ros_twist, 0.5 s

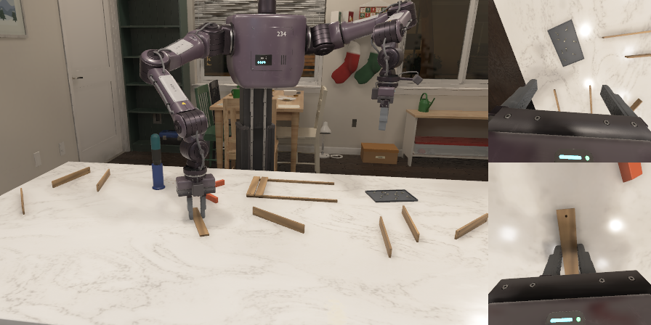R 499 -339 773, 0 0 -100, -7 100 0, 26. L 462 290 1021, 0 0 -100, 82 -57 0, 110. Base. Camera 1573 -435 1273, -93 21 -30, 22 98 0

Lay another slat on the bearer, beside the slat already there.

right_twist: {linear: {x: -0.035, y: 0.066, z: 0.087}, angular: {x: 0.06, y: 0.02, z: 0.61}}
right_gripper: {position: 0.021}
left_twist: {linear: {x: 0.000, y: -0.001, z: 0.000}, angular: {x: 0.00, y: 0.00, z: 0.00}}
left_gripper: {position: 0.110}
cmd_vel: {linear: {x: 0.000, y: 0.000}, angular: {z: 0.000}}
